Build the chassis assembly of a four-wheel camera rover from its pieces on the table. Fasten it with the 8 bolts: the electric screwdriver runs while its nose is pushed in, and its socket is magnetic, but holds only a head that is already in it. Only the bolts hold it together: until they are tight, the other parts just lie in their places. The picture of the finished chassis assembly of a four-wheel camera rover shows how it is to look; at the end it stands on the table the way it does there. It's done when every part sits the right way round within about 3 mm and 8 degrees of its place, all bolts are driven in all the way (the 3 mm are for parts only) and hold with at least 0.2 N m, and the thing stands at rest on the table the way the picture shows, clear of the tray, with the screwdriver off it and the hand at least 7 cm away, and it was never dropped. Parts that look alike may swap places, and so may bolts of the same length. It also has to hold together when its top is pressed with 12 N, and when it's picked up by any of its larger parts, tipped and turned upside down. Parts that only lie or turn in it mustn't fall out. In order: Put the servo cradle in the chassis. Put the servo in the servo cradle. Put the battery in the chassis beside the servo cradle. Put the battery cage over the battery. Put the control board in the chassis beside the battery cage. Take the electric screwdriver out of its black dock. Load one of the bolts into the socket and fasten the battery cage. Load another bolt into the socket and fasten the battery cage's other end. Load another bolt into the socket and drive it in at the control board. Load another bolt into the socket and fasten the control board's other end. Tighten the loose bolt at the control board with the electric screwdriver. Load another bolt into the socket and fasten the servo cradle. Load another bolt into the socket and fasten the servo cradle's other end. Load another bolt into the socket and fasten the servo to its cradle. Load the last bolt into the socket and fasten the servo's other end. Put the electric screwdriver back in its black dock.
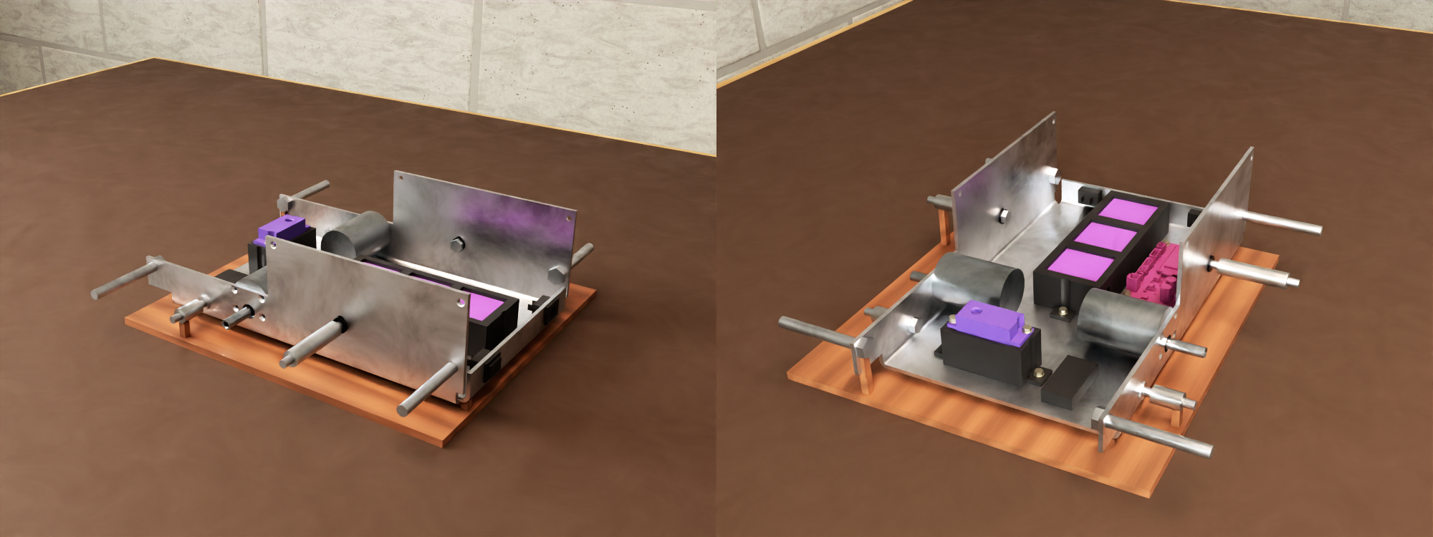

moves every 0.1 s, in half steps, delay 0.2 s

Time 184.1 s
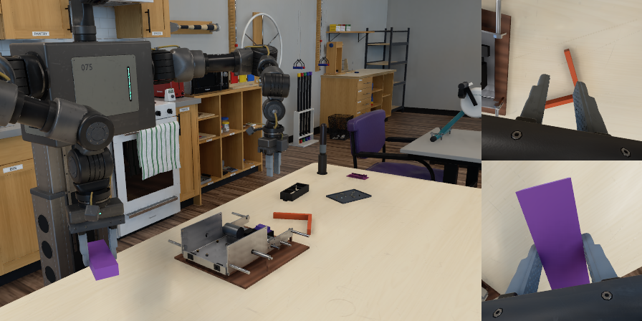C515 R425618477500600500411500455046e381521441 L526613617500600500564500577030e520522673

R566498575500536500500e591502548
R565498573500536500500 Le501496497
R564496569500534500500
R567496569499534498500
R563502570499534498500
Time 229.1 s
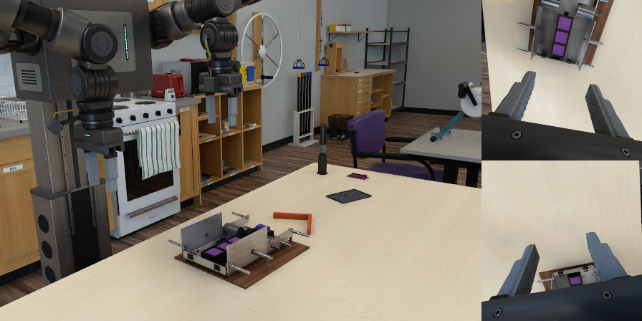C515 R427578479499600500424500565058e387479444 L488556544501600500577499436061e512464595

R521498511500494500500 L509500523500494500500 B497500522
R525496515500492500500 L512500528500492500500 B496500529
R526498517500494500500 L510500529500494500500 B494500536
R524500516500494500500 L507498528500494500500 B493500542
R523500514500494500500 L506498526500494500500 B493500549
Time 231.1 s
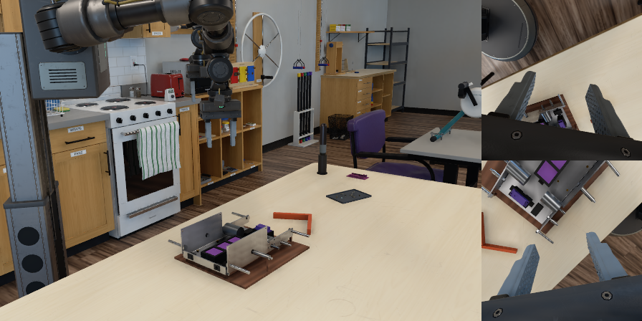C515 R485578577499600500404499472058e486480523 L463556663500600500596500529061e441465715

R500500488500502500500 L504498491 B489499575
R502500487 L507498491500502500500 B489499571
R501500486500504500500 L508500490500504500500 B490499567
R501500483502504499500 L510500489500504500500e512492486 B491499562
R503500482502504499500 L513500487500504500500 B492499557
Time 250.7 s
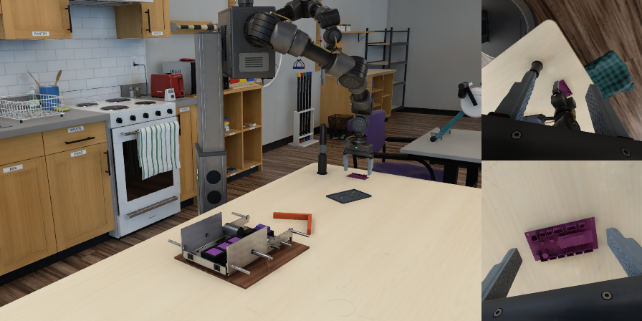C515 R627648735500600500423500564103e607535694 L604556789501600500599499512061e583464842

R498518501
R499510498
R500504500
hold
hold
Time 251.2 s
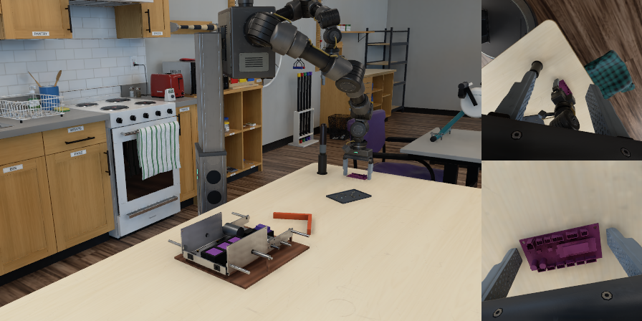C515 R626653735500600500423500563103e605539697 L604556789501600500599499512061e583464842

R500500500
hold
hold
R500500500500500500497
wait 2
R500500500500500500497
hold
R500500500500500500497
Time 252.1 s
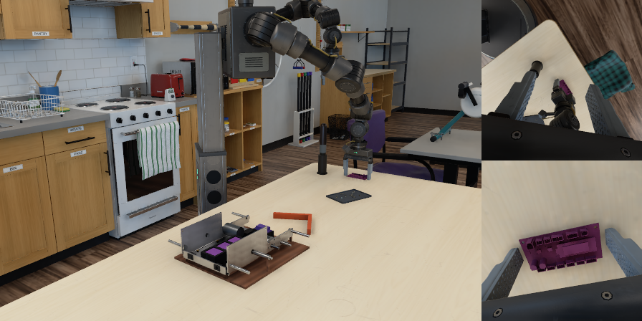C515 R626653735500600500423500563100e605540697 L604556789501600500599499512061e583464842

hold
R500500500500500500497
hold
R500500500500500500497
hold
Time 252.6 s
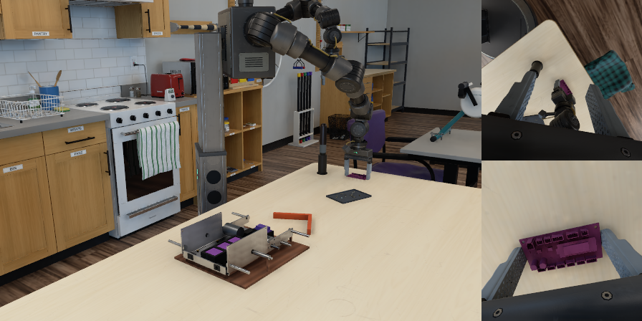C515 R627653735500600500423500564091e605540697 L604556789501600500599499512061e583464842

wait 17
R498496501500500500490
R497484499500500500490
R499468498500500500490
R501448497
R501432497e527448472
R501414497500500500500
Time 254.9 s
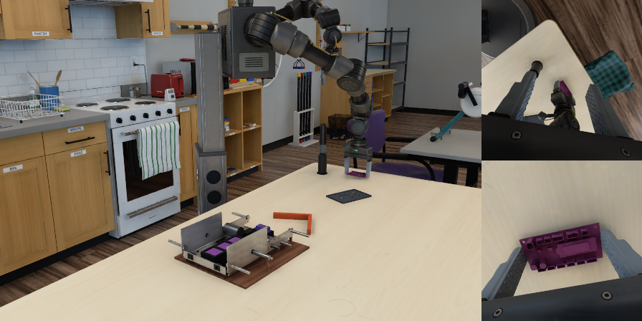C515 R626650735500600500423500564089e607537695 L604556789500600500599499512061e583464842

R499402498
R498394501e526426473
R499394503
R499392503
R500396500
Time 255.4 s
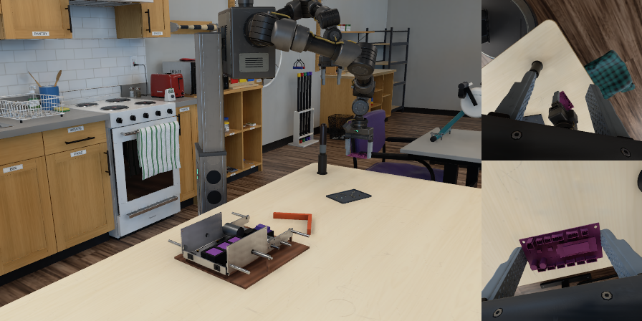C515 R626629735501600500423500563089e614521686 L604556789500600500599499512061e583464842

R500400500e510430485
R499410498
R498422501
R498432501
R501442502e501456497
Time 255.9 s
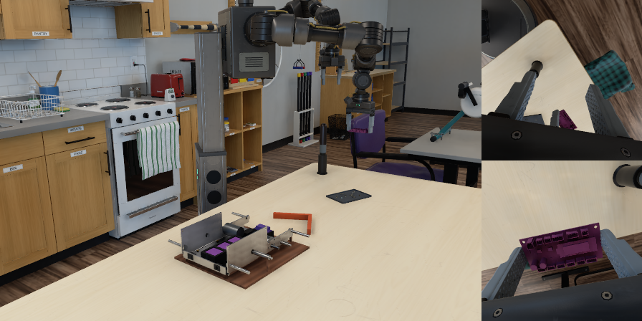C515 R626602735501600501423500563089e617502681 L604556789500600500599499512061e583464842

R501454502e500454500
R500466500e499458503
R496480498
hold
R500498500
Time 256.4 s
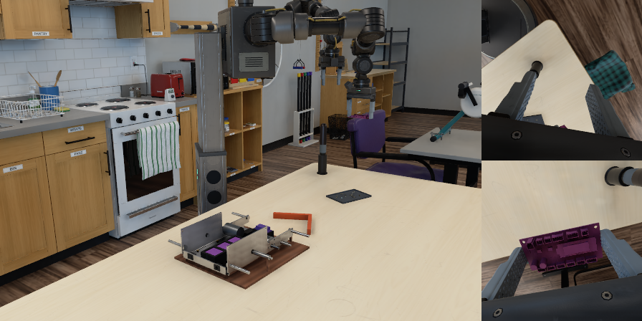C515 R626586735500600500423500563089e617491680 L604557789500600500599500512061e583465842

hold
hold
hold
B496500498
R499500494500502500500 L501500495 B484500492
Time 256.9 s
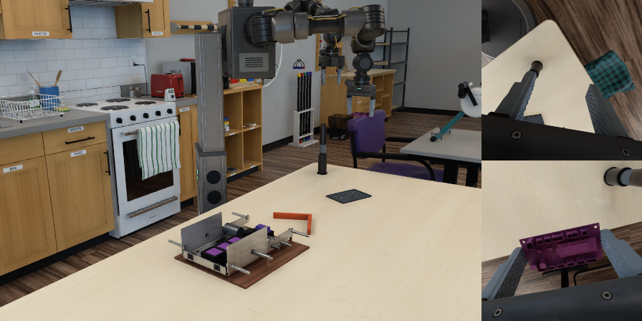C515 R626584735500600500423500563089e617490680 L604556789500600500599499512061e583464842

R494498482500504500500 L502498485500504500500 B469500484
R487494470501506497500e499494475 L496494474502506499500 B456501477
R481492465501506497500 L490492468501506497500 B449501473
R480494470 L487492470501504497500 B448501473
B452501476
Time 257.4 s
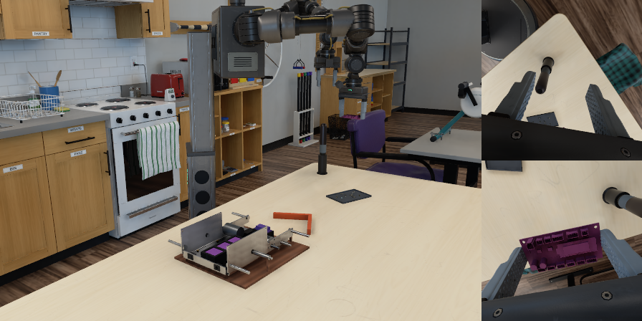C515 R612585722500600500428500570089e602489670 L595557778500600500600500504061e576464833

R504500507 L502500508 B464501482
R518506522499498503500 L513508525498498501500 B479500491
R525510534499494503500 L516512535499494503500
R519506533 L510508532499494503500
R508502521500496500500 L500502519498496501500
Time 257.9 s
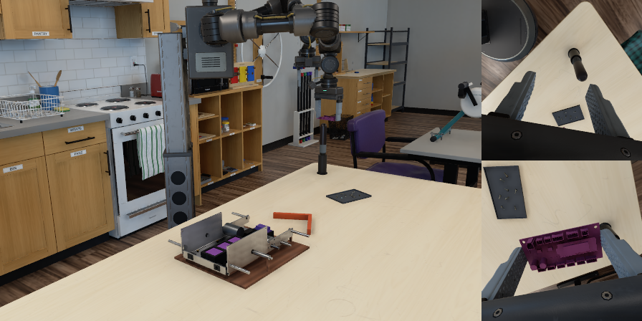C515 R588583711500600501433500574089e574489657 L574555768501600501600499497061e561464822

R495496508
L489494497
hold
R503502501
hold
